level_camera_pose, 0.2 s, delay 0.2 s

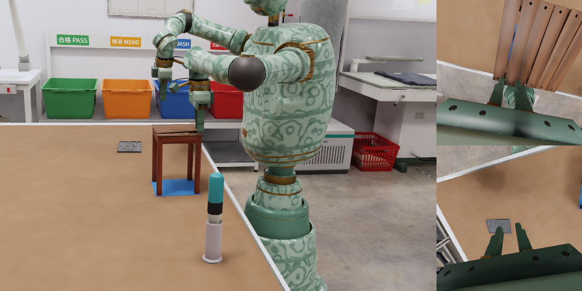R -196 339 1785, -6 98 20, 25 21 -95, 26. L -41 372 1457, 5 100 0, -24 1 97, 22. Base. Camera 588, 1 28 96, 100 -5 0
R451585696494598520525521405026 L490593614505600500476501597022 B500500500

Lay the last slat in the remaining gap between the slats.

L490594614505600500476501597016
